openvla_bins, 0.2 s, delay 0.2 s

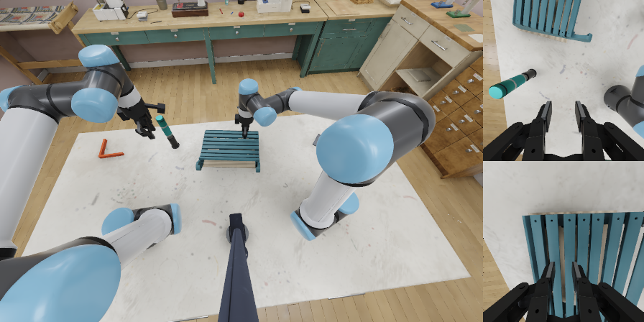R 18 -150 900, -3 49 87, -6 87 -49, 26. L -359 -120 666, 0 50 87, 21 85 -49, 36. Camera 847, 0 -50 -87

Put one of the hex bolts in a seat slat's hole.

163 129 131 129 129 129 79 128 128 128 128 128 128 109
